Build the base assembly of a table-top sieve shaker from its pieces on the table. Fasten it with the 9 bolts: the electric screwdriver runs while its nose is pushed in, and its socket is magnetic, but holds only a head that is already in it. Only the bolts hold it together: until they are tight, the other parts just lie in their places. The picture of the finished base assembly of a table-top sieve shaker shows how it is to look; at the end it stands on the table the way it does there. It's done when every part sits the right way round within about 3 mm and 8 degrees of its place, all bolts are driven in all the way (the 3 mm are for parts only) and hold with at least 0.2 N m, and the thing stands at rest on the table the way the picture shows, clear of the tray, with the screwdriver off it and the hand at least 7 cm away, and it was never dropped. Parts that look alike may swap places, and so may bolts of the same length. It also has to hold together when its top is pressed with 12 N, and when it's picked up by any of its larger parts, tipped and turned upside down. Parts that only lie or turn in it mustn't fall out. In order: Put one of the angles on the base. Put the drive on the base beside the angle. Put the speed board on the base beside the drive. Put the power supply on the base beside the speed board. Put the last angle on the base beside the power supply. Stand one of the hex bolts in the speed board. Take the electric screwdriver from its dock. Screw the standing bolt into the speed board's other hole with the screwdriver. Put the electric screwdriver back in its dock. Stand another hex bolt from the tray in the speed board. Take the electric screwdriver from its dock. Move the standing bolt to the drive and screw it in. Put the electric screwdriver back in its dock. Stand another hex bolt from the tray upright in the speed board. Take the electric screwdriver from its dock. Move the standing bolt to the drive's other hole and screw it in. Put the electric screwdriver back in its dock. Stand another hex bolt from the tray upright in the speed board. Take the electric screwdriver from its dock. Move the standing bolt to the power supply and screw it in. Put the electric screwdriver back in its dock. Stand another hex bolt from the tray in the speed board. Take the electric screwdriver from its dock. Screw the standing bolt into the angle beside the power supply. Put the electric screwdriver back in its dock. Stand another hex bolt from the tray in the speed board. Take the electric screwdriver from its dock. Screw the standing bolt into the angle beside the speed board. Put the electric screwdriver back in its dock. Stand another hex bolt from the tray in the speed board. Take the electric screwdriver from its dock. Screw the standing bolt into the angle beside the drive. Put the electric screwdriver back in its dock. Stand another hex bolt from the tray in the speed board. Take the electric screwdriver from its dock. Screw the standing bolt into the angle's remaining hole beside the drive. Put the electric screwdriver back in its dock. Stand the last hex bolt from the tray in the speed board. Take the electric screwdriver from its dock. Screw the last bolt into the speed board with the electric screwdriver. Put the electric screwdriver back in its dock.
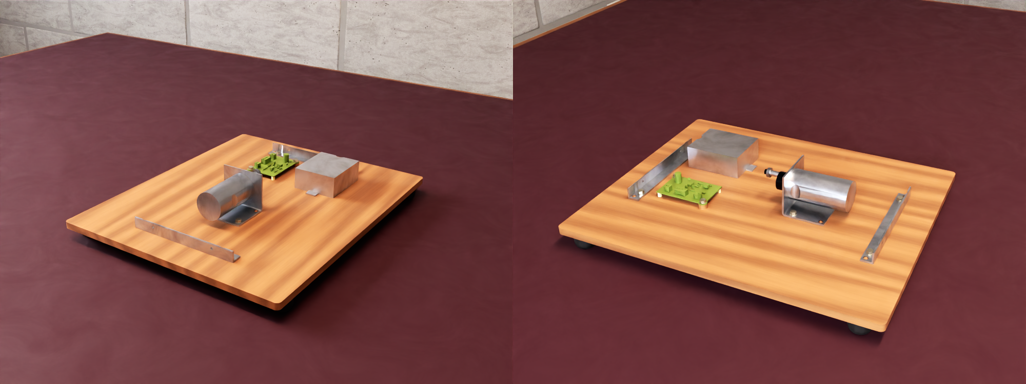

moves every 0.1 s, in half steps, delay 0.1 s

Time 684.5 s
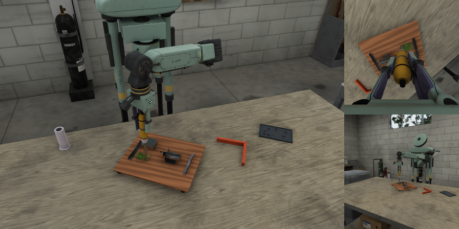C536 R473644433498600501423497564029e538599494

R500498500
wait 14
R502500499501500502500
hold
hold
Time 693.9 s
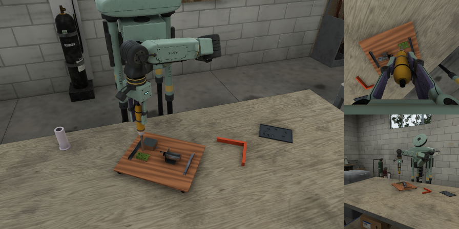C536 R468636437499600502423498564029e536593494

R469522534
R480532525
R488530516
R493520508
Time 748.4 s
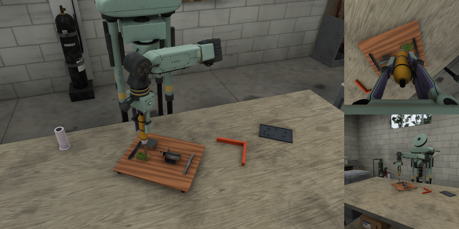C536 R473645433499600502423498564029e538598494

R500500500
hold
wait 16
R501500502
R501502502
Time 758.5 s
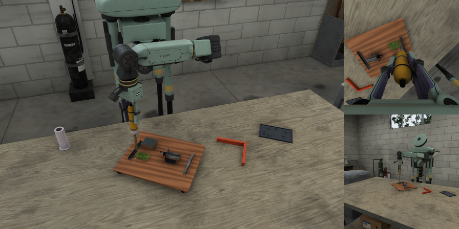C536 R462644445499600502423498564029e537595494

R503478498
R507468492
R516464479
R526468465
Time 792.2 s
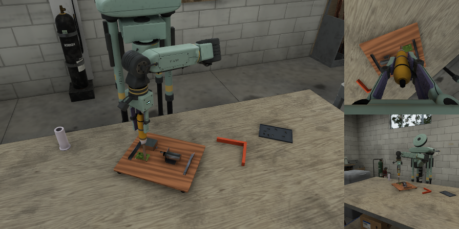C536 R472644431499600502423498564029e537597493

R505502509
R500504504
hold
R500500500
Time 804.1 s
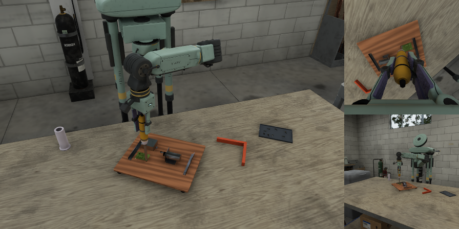C536 R473646432499600503423497564029e537599493

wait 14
R499498498
R498498497503500501500
hold
hold
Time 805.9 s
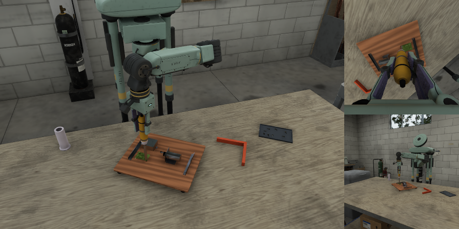C536 R473646432498600504423496564029e537599492

R500498500
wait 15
R500500500
R498502501
hold
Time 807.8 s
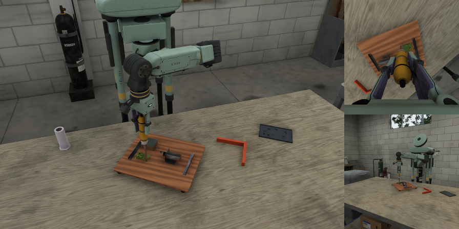C536 R473646432498600504423496564029e537599492

hold
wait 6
R500498500501500502500
R500494500
R498490501
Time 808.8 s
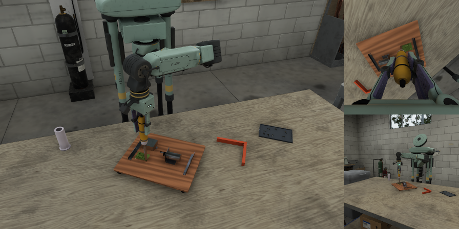C536 R473646432498600505423496564029e537599492

R498484501
R497474502
R494464506499500498500
R490460515
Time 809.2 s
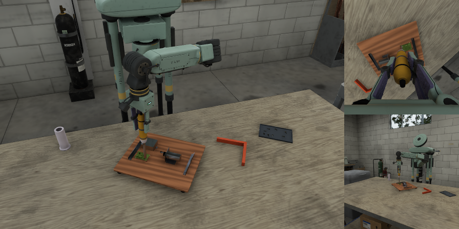C536 R472642432498600505423495564029e536596492

R481462527497500499500
R471476537
R465496543497500499500
R465514540
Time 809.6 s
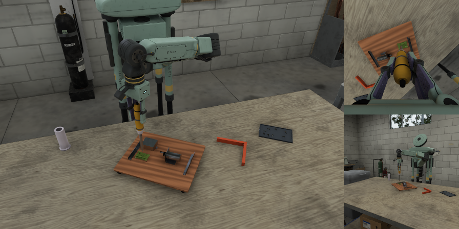C536 R466636440499600502423498564029e535592494

R474526531
R482528522
R491524512
R496514505
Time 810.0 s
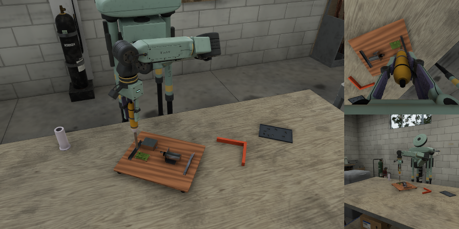C536 R462641445499600502423498564029e536594494

R498506501
hold
hold
hold
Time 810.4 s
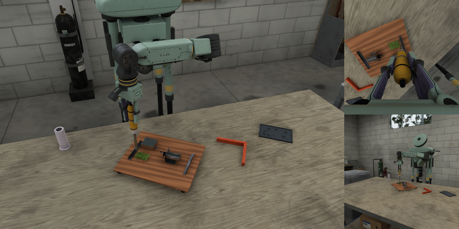C536 R462643445499600502423498564029e536594494

hold
hold
hold
hold
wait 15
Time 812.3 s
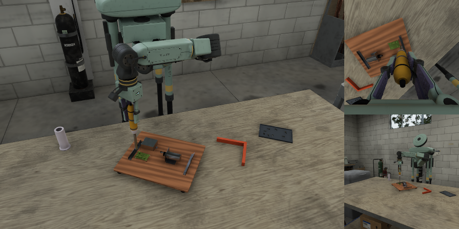C536 R462643445499600502423498564029e536594494

hold
hold
hold
hold
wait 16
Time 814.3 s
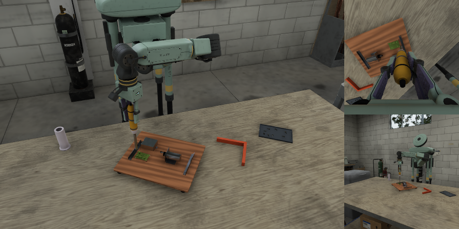C536 R462643445499600502423498564029e536594494

hold
hold
hold
hold
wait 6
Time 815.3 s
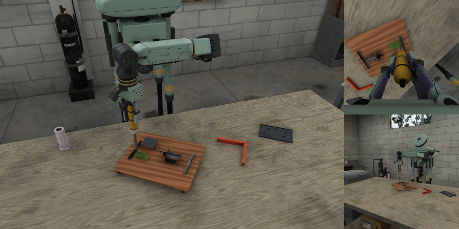C536 R462643445499600502423498564029e536594494

hold
hold
hold
hold
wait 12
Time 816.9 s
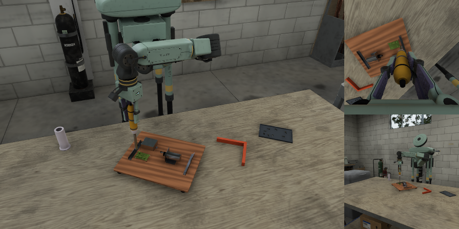C536 R462643445499600502423498564029e536594494

hold
hold
hold
hold
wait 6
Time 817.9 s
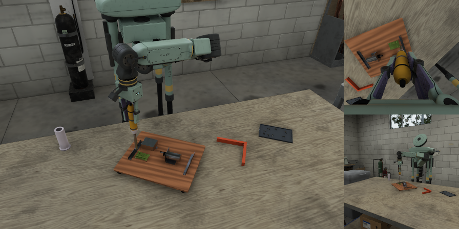C536 R462643445499600502423498564029e536594494

hold
hold
hold
hold
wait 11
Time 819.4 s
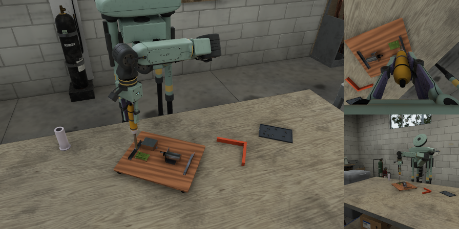C536 R462643445499600502423498564029e536594494

hold
hold
hold
hold
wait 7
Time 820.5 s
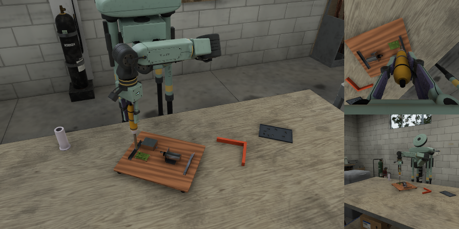C536 R462643445499600502423498564029e536594494

hold
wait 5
R504500500
R511500499
R512502498
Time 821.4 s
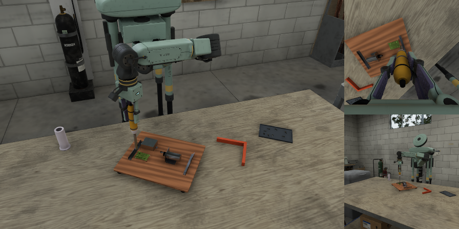C536 R462643445499600502423498564029e537594495

R506504499
R502504499
R500502500
hold
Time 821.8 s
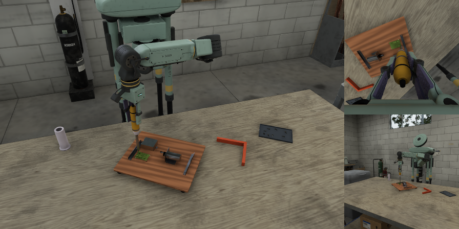C536 R464644445499600502423498564029e537595495

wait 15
R500500500
R498500501499500498500
R497500502
hold
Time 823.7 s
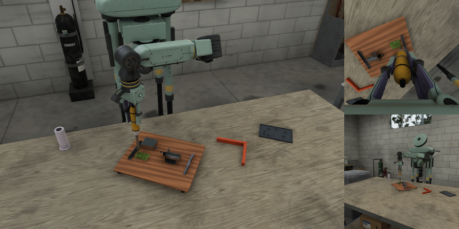C536 R463645445500600502423499564029e537595495

hold
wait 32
R502498499
hold
hold
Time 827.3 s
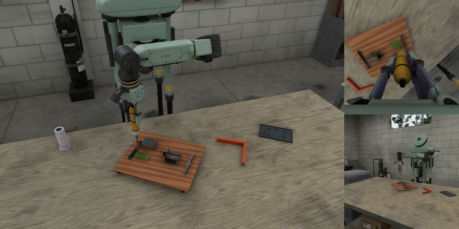C536 R463645445500600502423499564029e537595495

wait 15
R500500500
R498502501
hold
R500500500
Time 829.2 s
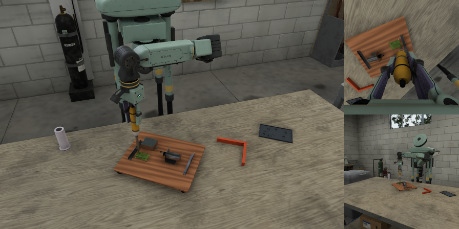C536 R463645445500600502423499564029e537595495

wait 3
R499498498
R501498497
R502500496
hold
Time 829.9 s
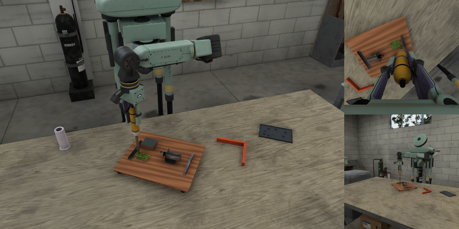C536 R464645444500600502423499564029e537595495

hold
hold
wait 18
R500500500
hold
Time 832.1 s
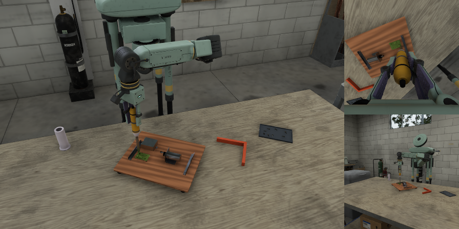C536 R464646444500600502423499564029e537595495

R500502500
hold
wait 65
R498500501
R498504501
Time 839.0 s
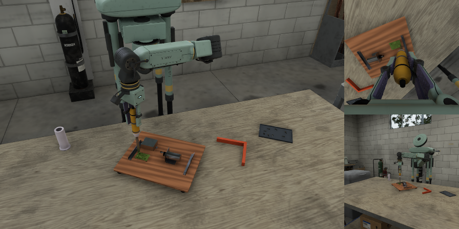C536 R464646444500600502423499564029e537595494

R498506501
R500508500
R500510500
R500510500
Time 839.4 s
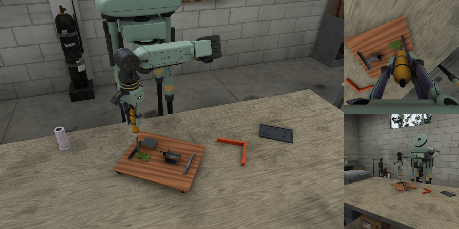C536 R463647444500600502423499564029e537595494

R500510500
R499510498
R499510498
hold
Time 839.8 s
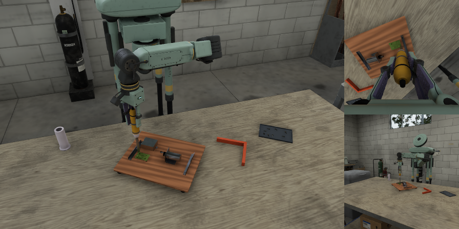C536 R463647444500600502423499564029e537596494

hold
R500510500
hold
hold
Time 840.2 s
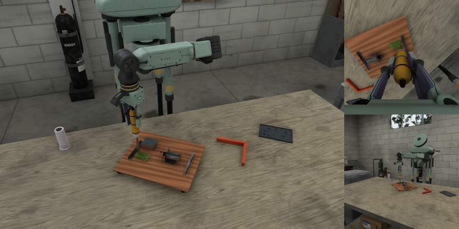C536 R463648444500600502423499564029e537596494

R501510497
hold
R502510499
hold
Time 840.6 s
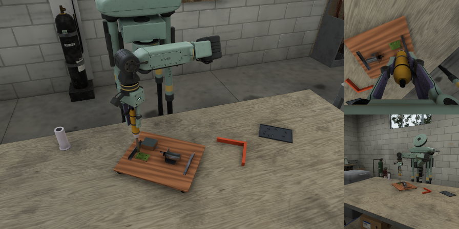C536 R463648444500600502423499564029e537596494

R502512499
hold
hold
R500512500
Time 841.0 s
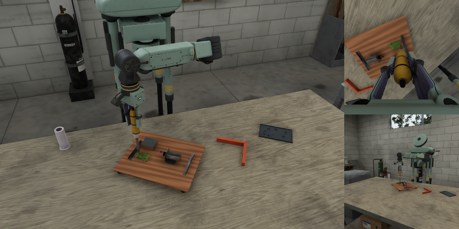C536 R464648444500600502423499564029e537596494

hold
hold
R500512500
hold
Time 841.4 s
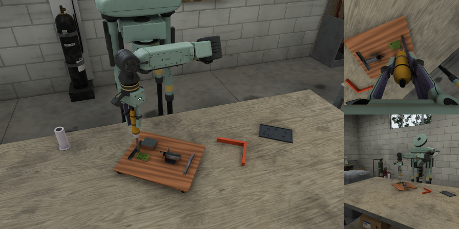C536 R463648444500600502423499564029e537596494

hold
hold
hold
hold
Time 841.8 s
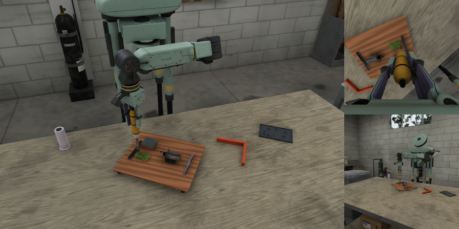C536 R463648444500600501423499564029e537596494

hold
hold
hold
hold
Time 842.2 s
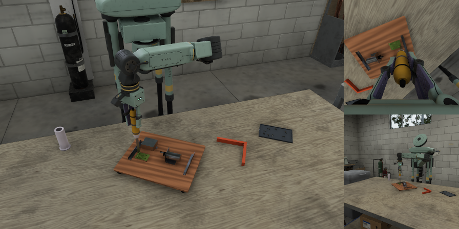C536 R463648444500600501423499564029e537596494

hold
hold
hold
hold
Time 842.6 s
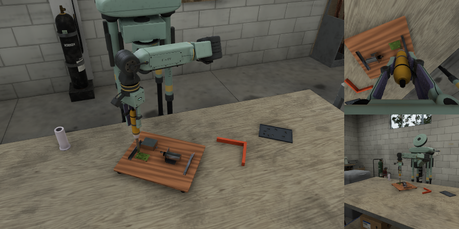C536 R463648444500600501423499563029e537596494

hold
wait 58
R500506500
R500500500
R500492500
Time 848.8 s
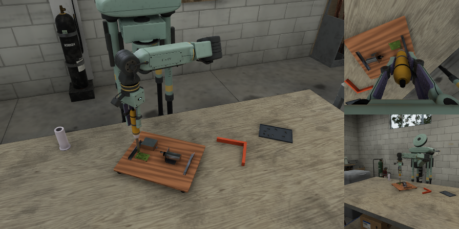C536 R463648444500600501423499564029e537596494

R500484500
R499474498
R493462499
R485456502
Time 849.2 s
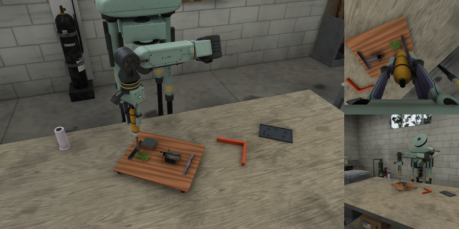C536 R463644444500600502423498564029e536594494

R471452505
R450452510
R432460513e459486461
R417474515e453508442
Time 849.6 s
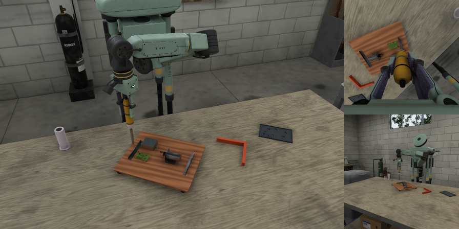C536 R453633446500600502423499564029e529589490

R406484517
R400486518
R400482518e429500444
R398482519e425510441
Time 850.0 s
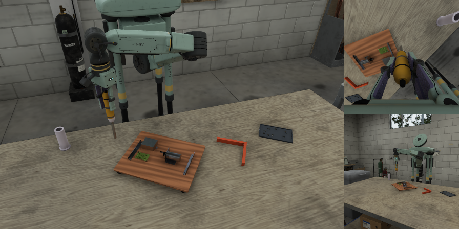C536 R434630450500600502423499564029e515588477

R400486518
R399486520e417490462
R395486522e411506456
R394488519499500503500
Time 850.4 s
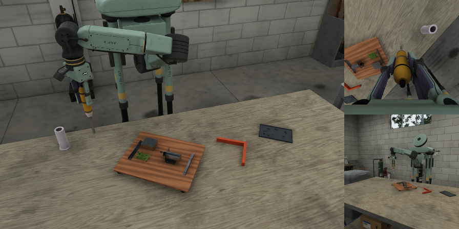C536 R409626455500600502423499564029e495587468

R395492518
R396492520
R402498519
R423510514e430508489
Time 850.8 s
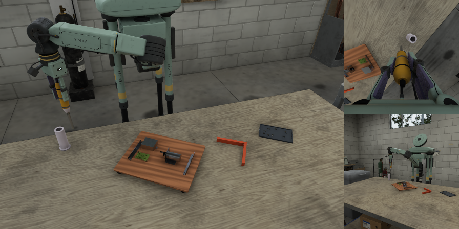C536 R389625459500600502423499564029e475585465

R443526509e447536479
R465546504e468548477
R482560501
R496566500
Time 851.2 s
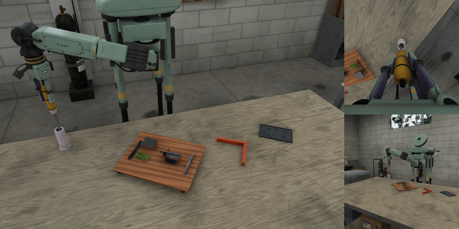C536 R378633461499600502423498564029e466593461

R502564499
R501558497
R500548500
R503538501
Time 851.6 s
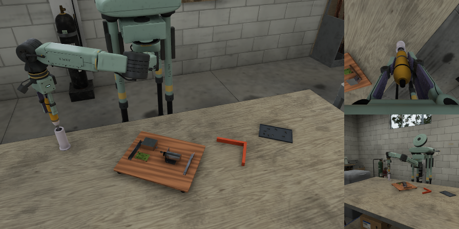C536 R378646461499600502423498564029e468598459

R503526501
R500520500
R499512498
R499506498
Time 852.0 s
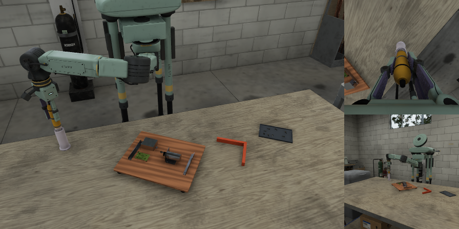C536 R378652461500600502423499564029e468600458

R498504501
hold
hold
hold
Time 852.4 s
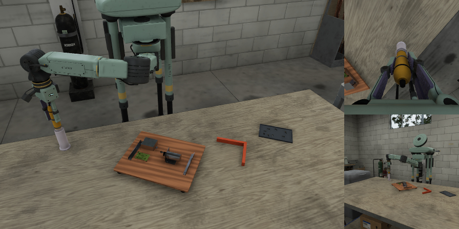C536 R378653461500600501423499564029e468600458

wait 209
R497504499501500502527
hold
hold
hold
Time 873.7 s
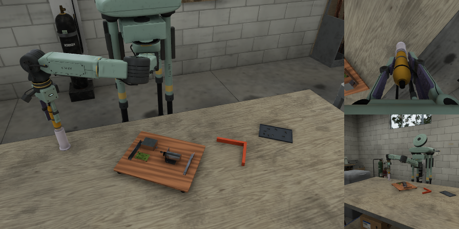C536 R378653461499600502423498564040e468601458

hold
hold
R500498500
R501492502
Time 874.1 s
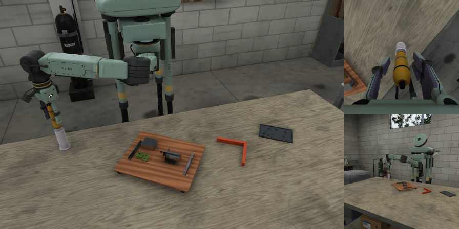C536 R378653461499600502423498564056e468601458

R503484501
R502468499
R501452497
R500438500
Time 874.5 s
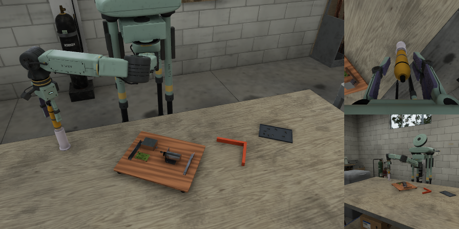C536 R378648461499600502423498564056e468598459

R501430502
R506432503
R513436502500498500500
R532454505500494500500
